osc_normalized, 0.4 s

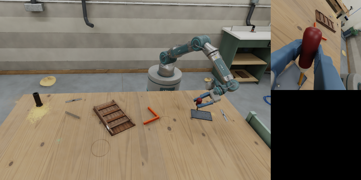R 628 52 920, -3 -87 -50, -89 -20 41, 32. Base. Camera 1542 -480 1654, -82 10 -56, 10 99 3

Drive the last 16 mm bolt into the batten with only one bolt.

[0.278, -0.104, -0.256, 0.462, 0.389, 0.300, 0.50, 0.000, 0.000, 0.000]
